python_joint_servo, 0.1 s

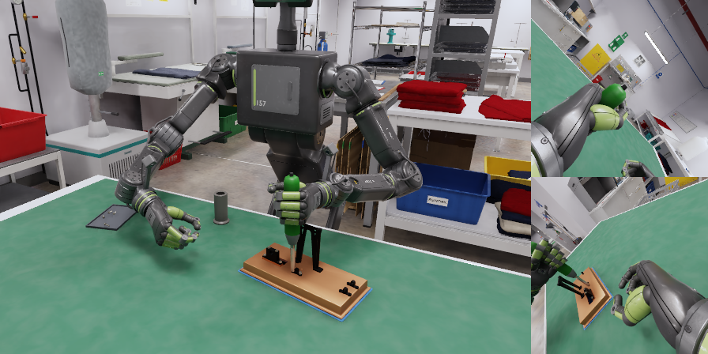R joints 51 14 -50 50 110 -56 3, 563 40 88, -46 80 -37, 88 44 -14, 4, tips 17 33 107, 18 61 108, 6 43 74, -10 40 66, -21 39 59. L joints 8 37 -18 107 -21 -10 144, 563 202 214, 59 -80 4, -79 -59 -12, 0, tips 36 -63 103, 20 -36 70, 6 -34 70, -9 -31 65, -22 -29 64. Torso joints 389. Base. Camera 1270 567 562, -83 -42 -36, -46 89 1
right.servo_j([0.897, 0.238, -0.871, 0.877, 1.923, -0.975, 0.050])
right.gripper.move(0.004)
right.move_thumb(0.017, 0.033, 0.107)
right.move_index(0.018, 0.061, 0.108)
right.move_middle(0.006, 0.043, 0.074)
right.move_ring(-0.010, 0.040, 0.066)
right.move_little(-0.021, 0.039, 0.059)
left.servo_j([0.148, 0.650, -0.311, 1.876, -0.361, -0.172, 2.510])
left.gripper.move(0.000)
left.move_thumb(0.036, -0.063, 0.103)
left.move_index(0.020, -0.036, 0.070)
left.move_middle(0.006, -0.034, 0.070)
left.move_ring(-0.009, -0.031, 0.065)
left.move_little(-0.022, -0.029, 0.064)
torso.move(0.389)
base.move(0.000, 0.000, 0.000)

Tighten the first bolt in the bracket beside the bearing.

right.servo_j([0.897, 0.238, -0.871, 0.876, 1.923, -0.975, 0.050])
left.servo_j([0.145, 0.640, -0.300, 1.867, -0.367, -0.151, 2.508])
left.move_thumb(0.034, -0.066, 0.101)
left.move_index(0.021, -0.044, 0.057)
left.move_middle(0.005, -0.045, 0.056)
left.move_ring(-0.010, -0.044, 0.053)
left.move_little(-0.022, -0.038, 0.048)
